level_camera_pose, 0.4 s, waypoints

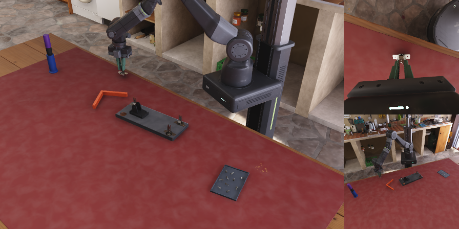R -264 915 1685, 0 100 0, 94 0 -33, 12. Base. Camera 971, 0 59 81, 100 0 0
R434729671500600500594500467012 B500500500

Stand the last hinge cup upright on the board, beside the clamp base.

R435719664501600499594499465000
